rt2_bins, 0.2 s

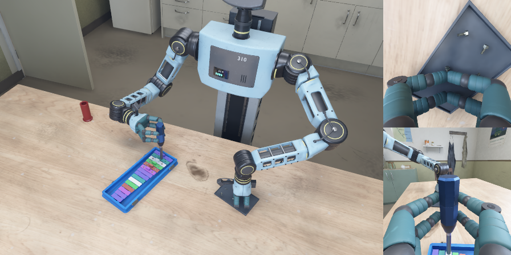R 416 -169 190, 17 99 -4, 99 -17 0, 21, tips 19 -17 128, 19 20 131, -19 21 131, -19 -17 129. L 434 187 -3, -3 6 -100, -93 -36 0, 0, tips 19 5 108, 19 -5 108, -19 -5 109, -19 5 109. Base. Camera 1144 276 987, -68 -29 -67, -42 91 3

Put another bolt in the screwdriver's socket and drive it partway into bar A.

0 128 128 128 128 128 128 241 128 128 128 128 128 128 128 128 128 128 128 128 128 128 131 128 128 128 255 128 128 128 128 128 128 128 128 128 128 128 128 128 128 128
